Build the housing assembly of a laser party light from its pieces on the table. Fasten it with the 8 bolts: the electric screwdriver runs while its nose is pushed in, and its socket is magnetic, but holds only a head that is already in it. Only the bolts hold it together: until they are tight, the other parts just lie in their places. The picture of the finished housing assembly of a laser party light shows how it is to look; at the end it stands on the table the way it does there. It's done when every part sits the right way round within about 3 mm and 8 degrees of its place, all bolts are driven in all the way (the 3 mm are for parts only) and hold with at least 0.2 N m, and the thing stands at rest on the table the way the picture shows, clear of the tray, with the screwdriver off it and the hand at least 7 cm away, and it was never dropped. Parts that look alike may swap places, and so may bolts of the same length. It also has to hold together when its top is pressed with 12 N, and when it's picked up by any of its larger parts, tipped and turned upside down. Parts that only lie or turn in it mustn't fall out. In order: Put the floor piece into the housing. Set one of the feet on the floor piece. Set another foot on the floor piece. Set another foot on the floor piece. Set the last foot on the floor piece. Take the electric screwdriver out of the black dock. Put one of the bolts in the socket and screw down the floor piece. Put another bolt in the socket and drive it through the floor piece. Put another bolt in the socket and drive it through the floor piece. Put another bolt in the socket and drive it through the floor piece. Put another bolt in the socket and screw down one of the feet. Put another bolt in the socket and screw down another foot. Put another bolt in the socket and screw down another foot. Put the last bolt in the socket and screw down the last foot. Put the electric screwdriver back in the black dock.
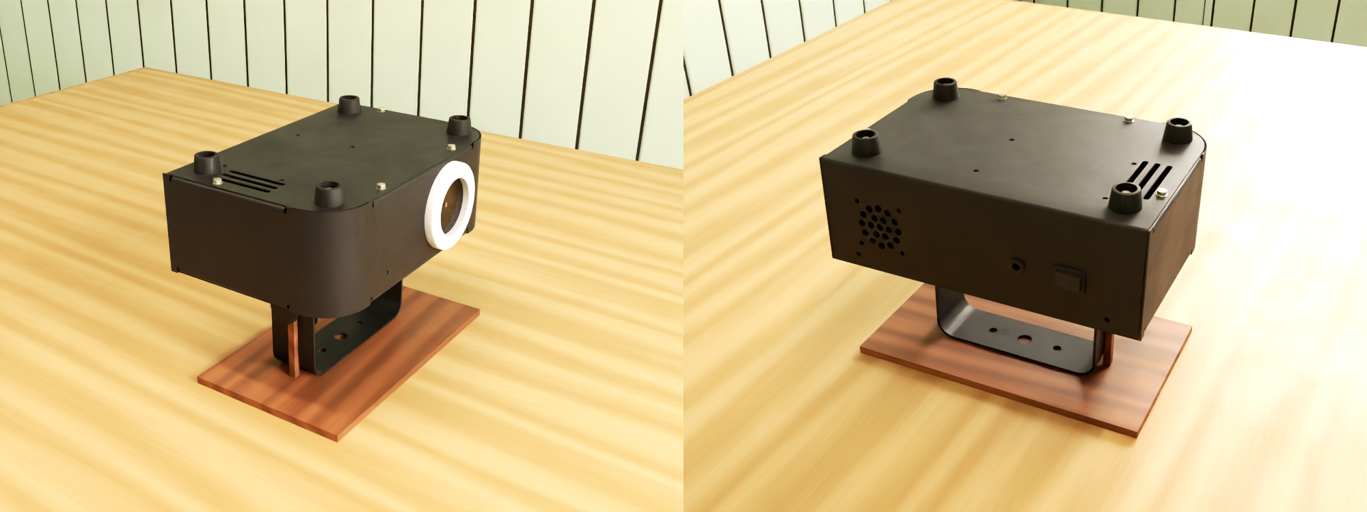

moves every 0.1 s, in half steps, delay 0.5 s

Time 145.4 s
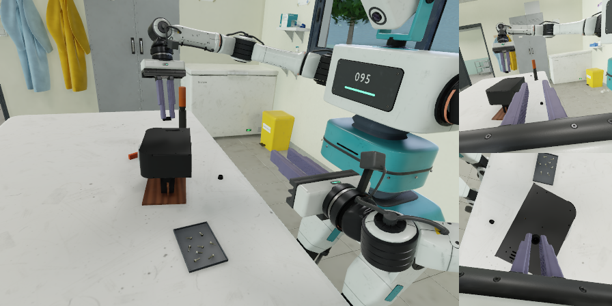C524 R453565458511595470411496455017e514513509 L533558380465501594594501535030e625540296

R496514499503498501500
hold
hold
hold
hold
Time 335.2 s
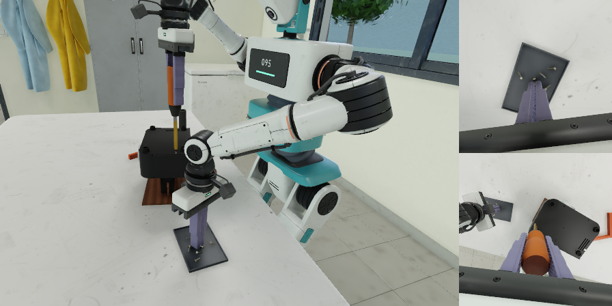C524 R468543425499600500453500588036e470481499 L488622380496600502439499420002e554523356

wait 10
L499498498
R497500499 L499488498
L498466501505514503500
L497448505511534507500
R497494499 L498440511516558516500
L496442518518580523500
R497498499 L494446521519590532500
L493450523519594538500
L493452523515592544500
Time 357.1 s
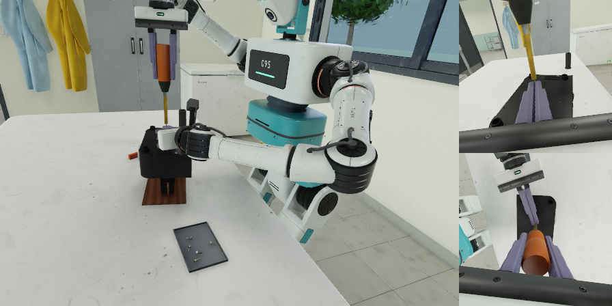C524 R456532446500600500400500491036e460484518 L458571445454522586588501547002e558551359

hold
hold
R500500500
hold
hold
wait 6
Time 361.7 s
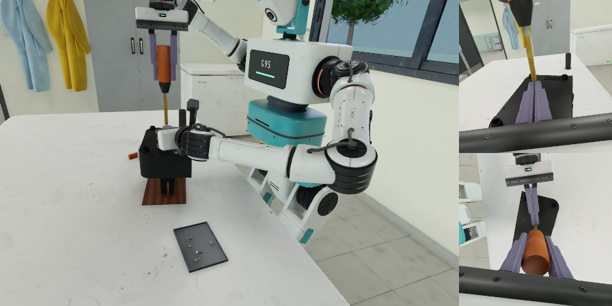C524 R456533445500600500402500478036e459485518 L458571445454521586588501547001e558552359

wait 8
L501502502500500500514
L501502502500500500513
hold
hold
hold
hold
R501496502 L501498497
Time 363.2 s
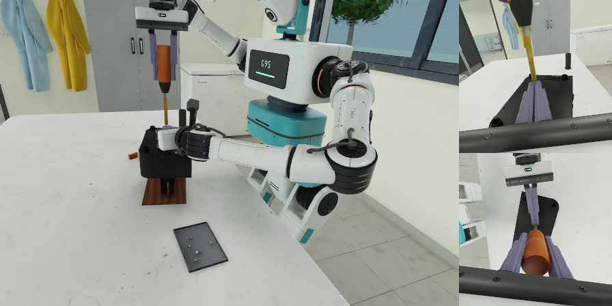C524 R456533445500600500402500478036e459485518 L458571445454521586588501547001e558552359

R501488502 L508494487
R497480503 L516490471499500496500
R482472515 L527488449494498483500
R463474529 L535486429489494468495
R443496545 L539498417482488453500
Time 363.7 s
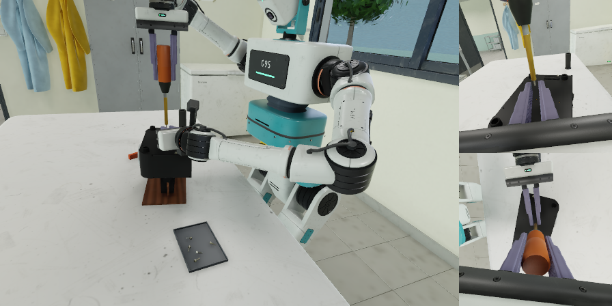C524 R456533445500600500402500478036e459485518 L458571445454521586588501547014e558552359

R433522550e482516546 L542514412479484444500
R434544548 L541528410478480440504
R448552539 L542536412476476441500
R469544525 L542546412472472442500
R487530511 L542552412471470444500e498450501
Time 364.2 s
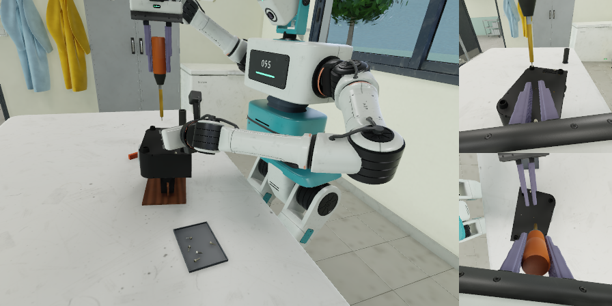C524 R450528450500600499402500478036e460484520 L464568432456534583585489551014e565543355

R497516503 L540556413469466447500
R500506500 L539560415468464450500
R500500500 L539564417468462454500
L540566419465460459500
L536572426464458462500
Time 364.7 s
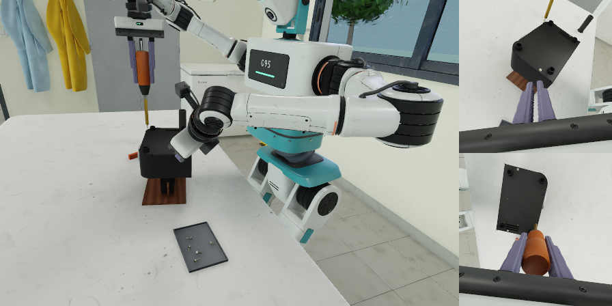C524 R437539460500600499402500478036e454490531 L476577408468572562557462573008e571525351

L534576432463458466500e461486509
L527582442465462472500
L521584455470468479500
L516568473478480486500
L508544487490490495500
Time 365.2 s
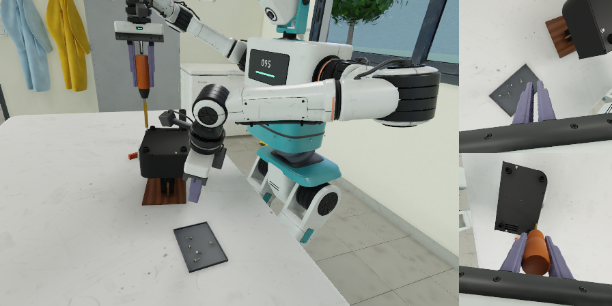C524 R436541460500600500402500478036e454491532 L486594386488595529511472596008e568517352

L503524497496496499500
L502512499
hold
hold
hold
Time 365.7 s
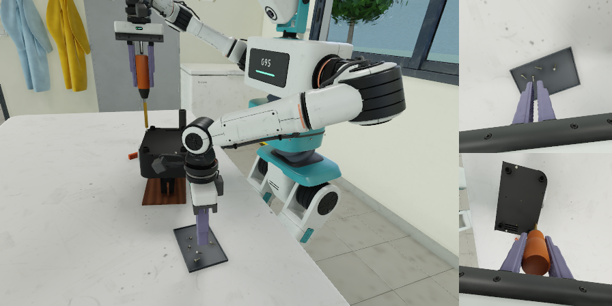C524 R436541460500600500402500478036e454491532 L492614374505600503480498598008e557518355

hold
hold
hold
hold
hold
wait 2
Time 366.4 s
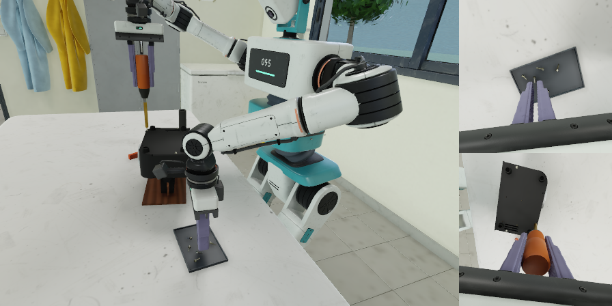C524 R436541460500600500402500478036e454491532 L492616374505600501479500598008e556519355

hold
hold
hold
hold
hold
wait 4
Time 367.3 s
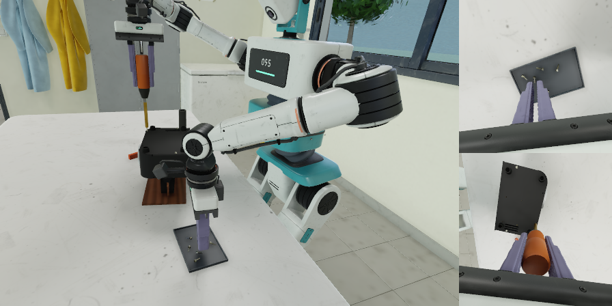C524 R436541460500600500402500478036e454491532 L492616374505600501479500598008e556519355

hold
hold
hold
hold
hold
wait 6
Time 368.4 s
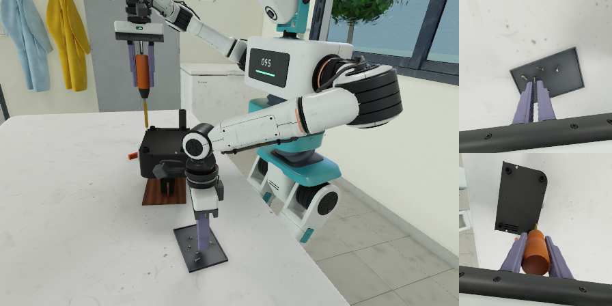C524 R436541460500600500402500478036e454491532 L492616374505600501479500598008e556519355

hold
hold
hold
hold
hold
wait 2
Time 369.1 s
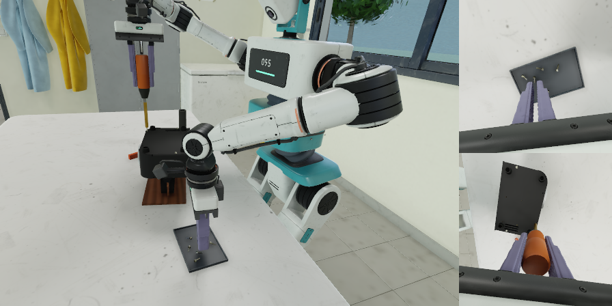C524 R436541460500600500402500478036e454491532 L492616374505600501479500598008e556519355

hold
hold
hold
hold
hold
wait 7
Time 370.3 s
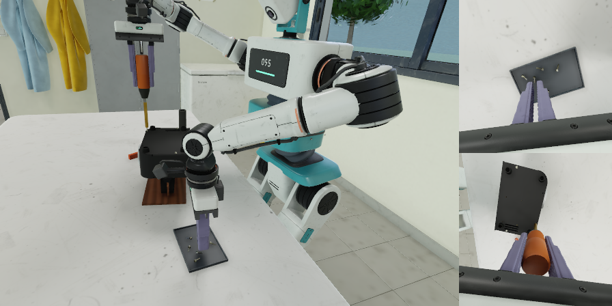C524 R436541460500600500402500478036e454491532 L492616374505600501479500598008e556519355

hold
hold
hold
hold
hold
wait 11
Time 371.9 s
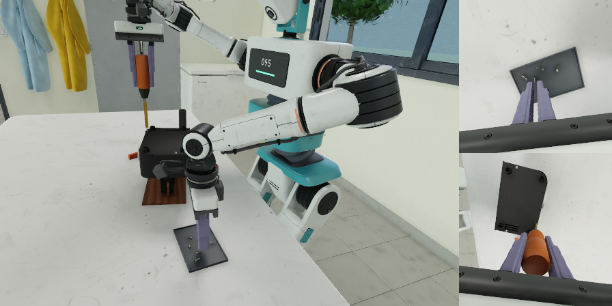C524 R436541460500600500402500478036e454491532 L492616374505600501479500598008e556519355

hold
hold
hold
hold
hold
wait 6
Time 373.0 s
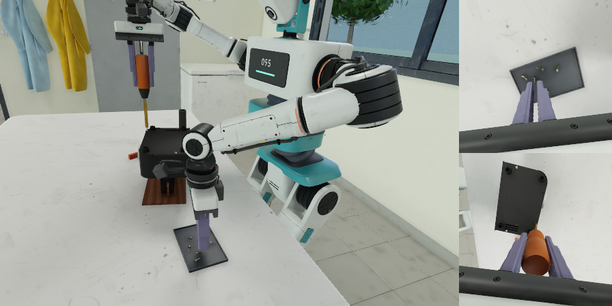C524 R436541460500600500402500478036e454491532 L492616374505600501479500598008e556519355

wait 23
R499500498 L500506500500504500500
R501502496 L501514502500508500500
R500506494 L503520501500510500500
R499506496 L502524499500510500500
R499506498 L501520497500508500500
R499504498 L500514500
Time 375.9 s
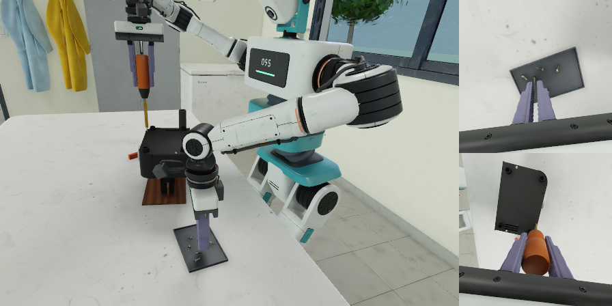C524 R436541460500600500402500478036e454491532 L492616374505600501479500598008e556519355

R500502500 L501508502
L503506501
hold
hold
L503506501502500499492
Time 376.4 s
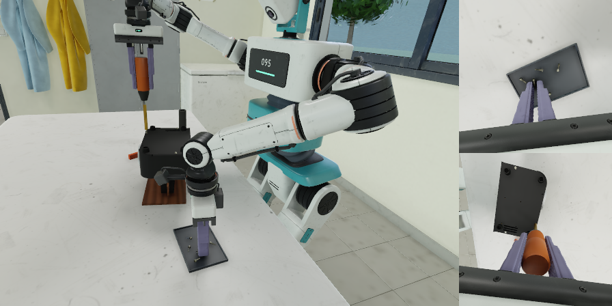C524 R436543459500600500402500478036e453492531 L493621374505600501486499599008e555522355

hold
hold
R497498499
hold
R499498498
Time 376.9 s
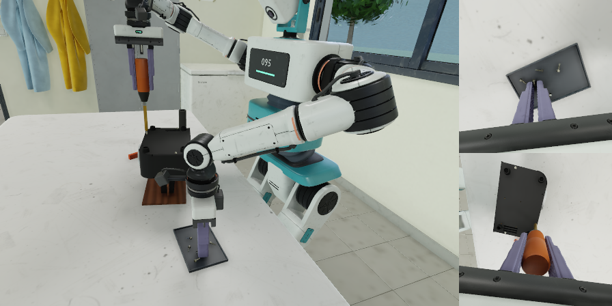C524 R436544459500600500402500478036e453492531 L492622374504600501487500599008e555522355

R501498497
hold
R502498499
R503496501
hold
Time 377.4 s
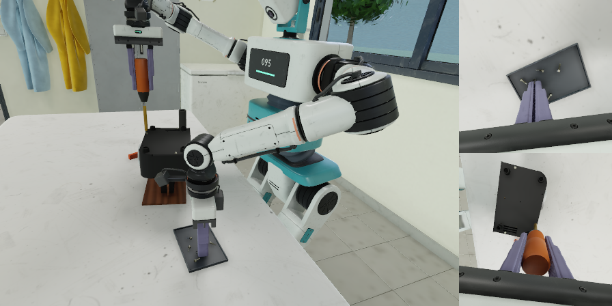C524 R436544459500600500402500478036e453492531 L492622374504600501487499599002e556522355

R501498502
R501500502
hold
R500500500
R499500498
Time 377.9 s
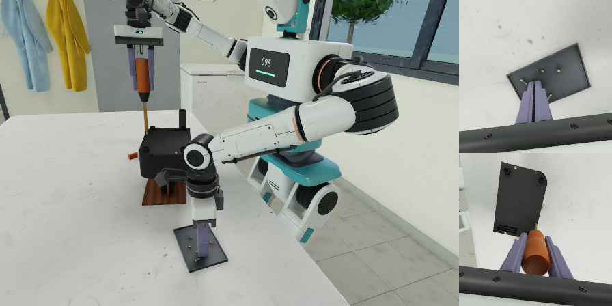C524 R437544459500600500402500478036e453492531 L492622374504600501487499599002e556522355

R499500498
hold
hold
hold
hold
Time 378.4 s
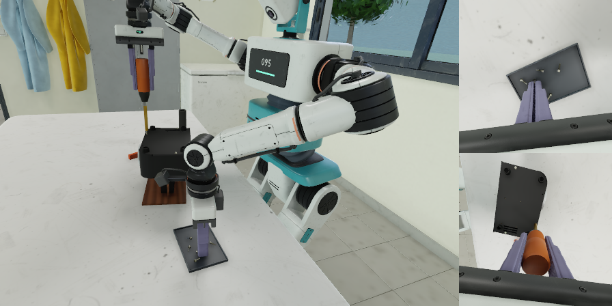C524 R437544459500600499402499478036e453492532 L492622374504600501487499599002e556522355

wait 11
R500500500 L503500501
R500502500 L503490501
R500506500 L498468507504504501500
R500510500 L491444516511510507500e520474495
R500510500 L483428531519518513500
R500512500 L478422548527528518500
R500512500 L471420558532534525500
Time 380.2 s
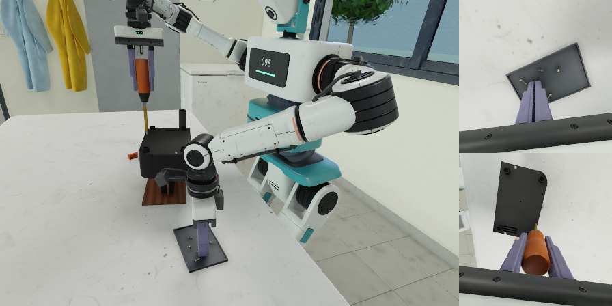C524 R436544459500600500402500478036e453492531 L493621374505600502487499599002e556522355

R500512500 L466424567535536528500
L463428572534534531500
L461430572532532531500
R498510501 L462432574529532535500
L462434576528530539500
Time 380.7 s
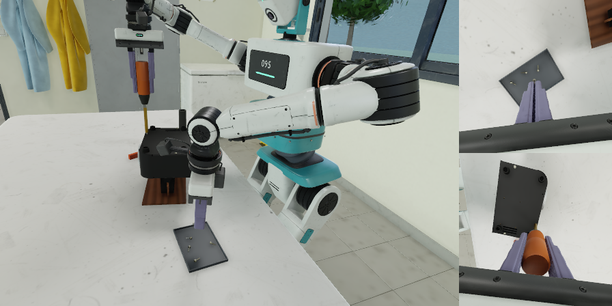C524 R437546459500600500402500478036e453494531 L489604382495598518505483598002e562518353

L463438578529528541500e508518497
L462438581527528544500
L461442583526526546500
R500512500 L461448583527524548500
L458454582526522550500
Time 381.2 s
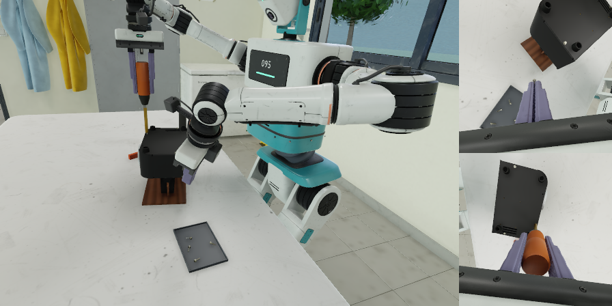C524 R437546459500600500402500478036e453494531 L479585401477584549543464583002e568520352

L459462584524518553500
L459480584522514552500
R498510501 L460500581521512550500
L466516567516508541500e472580529
L475526544511504526500
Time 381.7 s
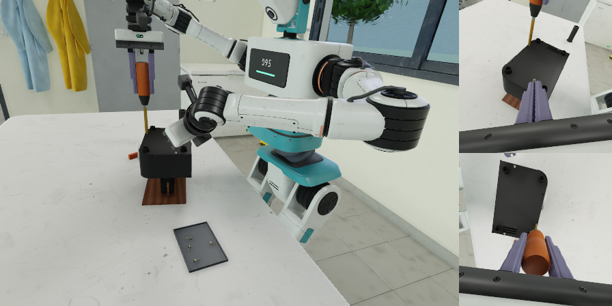C524 R437546459499600500402499478036e453493531 L469569423462555574576472559002e567528352

L487520523504500513500
L494510508501500504500
R500510500
hold
hold
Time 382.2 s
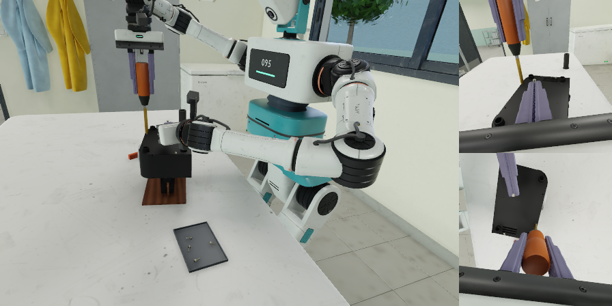C524 R436547459500600500402500478036e453494531 L459568443455523586588499547002e559548358

R498510501
hold
hold
R500512500
hold
